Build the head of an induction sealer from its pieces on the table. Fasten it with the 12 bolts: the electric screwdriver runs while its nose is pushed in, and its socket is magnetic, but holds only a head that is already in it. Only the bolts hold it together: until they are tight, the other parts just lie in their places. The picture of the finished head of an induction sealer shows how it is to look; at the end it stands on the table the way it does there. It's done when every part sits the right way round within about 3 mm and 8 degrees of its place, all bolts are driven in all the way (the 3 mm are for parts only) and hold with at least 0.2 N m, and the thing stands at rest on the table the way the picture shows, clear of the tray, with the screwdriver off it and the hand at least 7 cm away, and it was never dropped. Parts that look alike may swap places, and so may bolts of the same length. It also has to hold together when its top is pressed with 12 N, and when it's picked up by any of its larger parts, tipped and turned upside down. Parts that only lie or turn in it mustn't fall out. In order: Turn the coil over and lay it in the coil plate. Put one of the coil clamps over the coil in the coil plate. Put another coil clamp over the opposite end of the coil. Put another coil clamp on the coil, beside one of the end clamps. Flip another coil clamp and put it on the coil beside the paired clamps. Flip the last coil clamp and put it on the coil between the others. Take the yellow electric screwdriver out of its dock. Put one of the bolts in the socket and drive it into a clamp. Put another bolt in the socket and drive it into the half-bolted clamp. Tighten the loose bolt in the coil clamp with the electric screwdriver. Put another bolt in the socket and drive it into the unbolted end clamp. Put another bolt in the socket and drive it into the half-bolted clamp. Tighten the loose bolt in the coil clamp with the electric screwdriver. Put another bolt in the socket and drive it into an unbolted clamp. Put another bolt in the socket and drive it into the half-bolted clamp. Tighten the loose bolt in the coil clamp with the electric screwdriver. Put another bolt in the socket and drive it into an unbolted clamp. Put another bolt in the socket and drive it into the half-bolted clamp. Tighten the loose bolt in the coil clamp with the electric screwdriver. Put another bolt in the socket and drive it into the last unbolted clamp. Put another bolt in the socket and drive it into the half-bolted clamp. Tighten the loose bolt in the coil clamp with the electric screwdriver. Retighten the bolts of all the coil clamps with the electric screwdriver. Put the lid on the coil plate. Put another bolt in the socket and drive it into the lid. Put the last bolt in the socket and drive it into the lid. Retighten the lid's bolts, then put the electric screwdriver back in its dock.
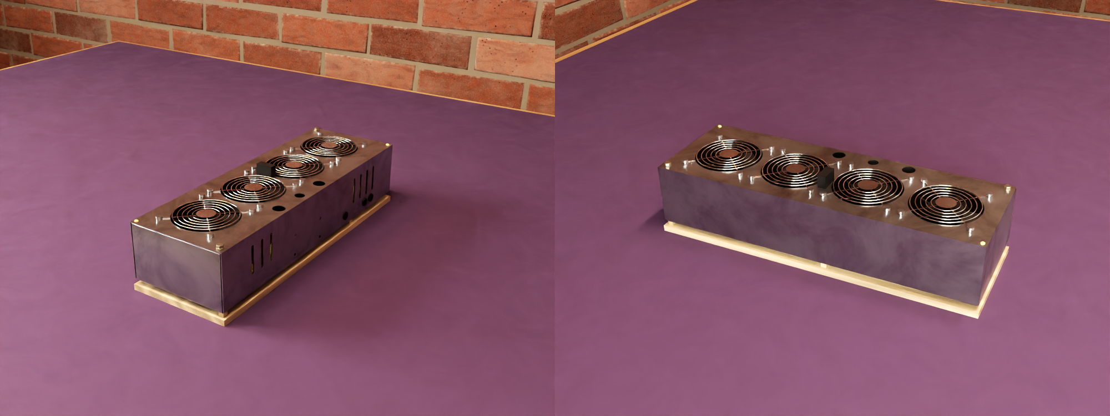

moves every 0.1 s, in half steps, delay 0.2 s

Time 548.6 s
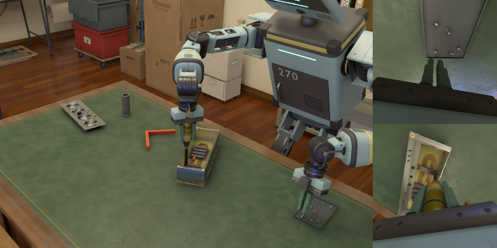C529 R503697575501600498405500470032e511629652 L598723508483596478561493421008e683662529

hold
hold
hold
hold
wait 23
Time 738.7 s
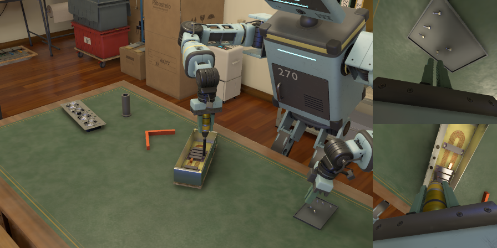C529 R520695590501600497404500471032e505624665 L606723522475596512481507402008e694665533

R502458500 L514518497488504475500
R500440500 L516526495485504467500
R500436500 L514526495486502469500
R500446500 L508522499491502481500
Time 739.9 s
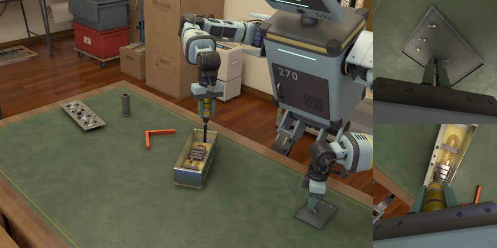C529 R520679590501600497404500471032e505616667 L610730521500600500479500402006e686667532

L520496502
L522500502
L518504501
L510504501
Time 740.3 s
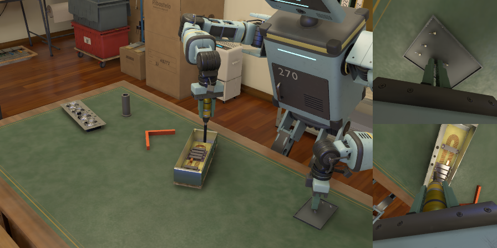C529 R520679590501600497404500471032e505616667 L613729521500600500479500402006e688666532

L502504500500500500505
hold
hold
hold
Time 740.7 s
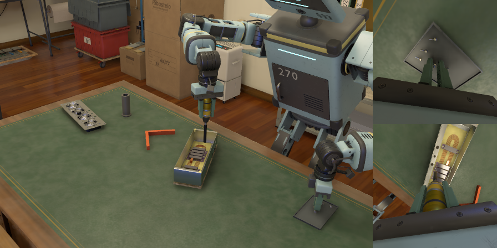C529 R520679590501600497404500471032e505616667 L615730522499600500479500402011e691666532

L498500500
L492500501
L486498505
L482498505
L484498503500500500496
hold
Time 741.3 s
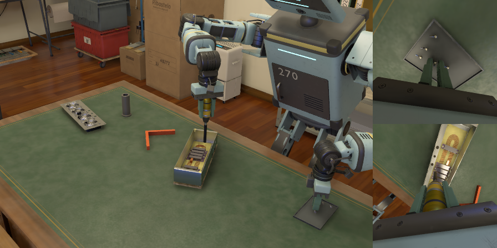C529 R520679590501600497404500471032e505616667 L613730522500600500479500402011e689666532

hold
hold
L502500500
L506502498
L510502499
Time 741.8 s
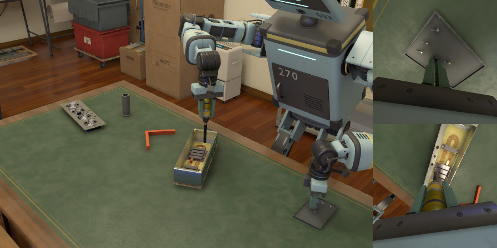C529 R520679590501600497404500471032e505616667 L611730522500600500479500402004e687667532

L510502499
L506500498
L504502500
L502502500500500500495
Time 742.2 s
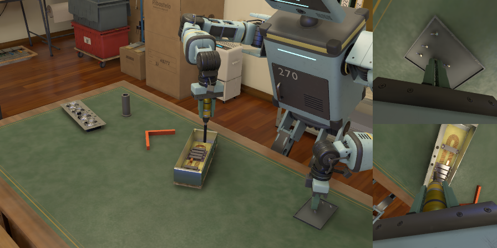C529 R520679590501600497404500471032e505616667 L613730522500600500479500402004e689667532

hold
L500502500
hold
hold
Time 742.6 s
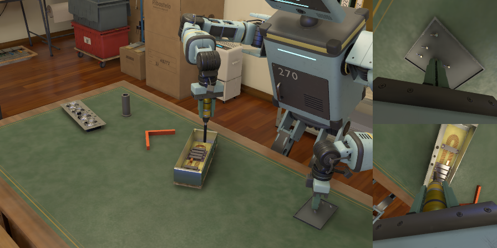C529 R520679590501600497404500471032e505616667 L613730522499600500479500402002e689666532

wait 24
R504496496 L500494500
R515492491 L500478500
R530486480 L496468502502496502500
R549478466 L487470509508486505500
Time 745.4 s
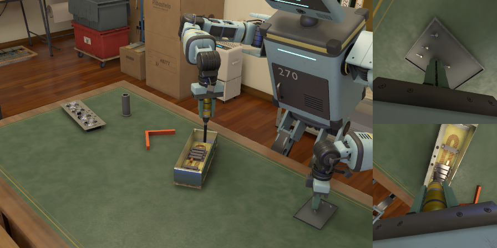C529 R521679590501600497404500471032e506615666 L613729522500600500479500402002e689666532

R566470453 L476476520515472507500
R583464442 L462482529523456512500
R591462439 L451484536531444512500
R591464439e556476430 L447484540539436511500
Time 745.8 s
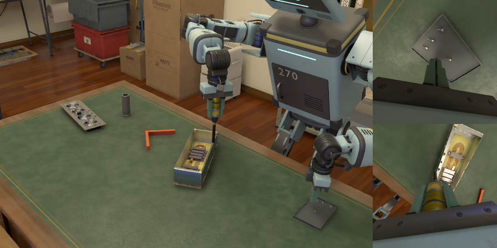C529 R530675583501600497404500471032e509614658 L610723524496600505490505401002e689665532

R585466444498498500500 L443482542543434509500e482520505
R572470453 L443482542546436506500
R555478464 L443478540548438502500
R534504479 L444482544552440496500
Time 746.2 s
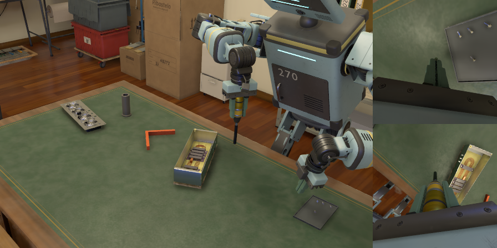C529 R549668570501600498405500470032e521609643 L599720533481594527533532411002e685670533

R517514487 L442480544555442492500
L442478544555446490500
L443476542557448486500
L443476542562452483500
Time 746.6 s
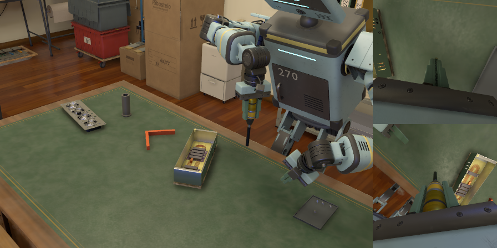C529 R558667564501600497405500470032e527609636 L585715543465578552570559459002e678677536

L445476542564456481500
R500500500 L447474540564460479500
L447476540566464477500
L445476540568468475500
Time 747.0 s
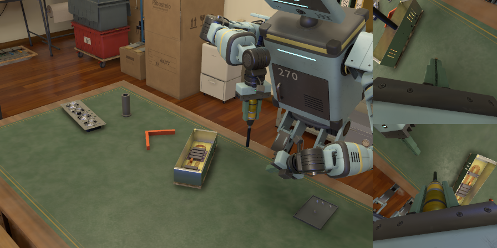C529 R558667564501600497405500470032e527609636 L574710551454559567582556507002e673682539

L449476538566474473500e464520521
L455480533560482475500
L464486525548488480500
L477490518531492486500
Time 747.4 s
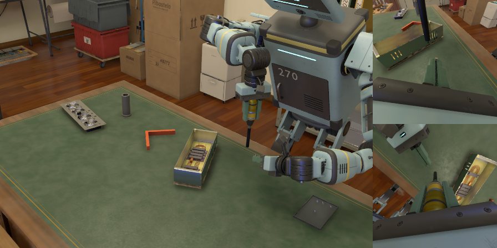C529 R558667564501600497405500470032e527609636 L563705560446532578584524548002e665687544

L487494509517494493500
L496498504
L500500502502500500500
hold
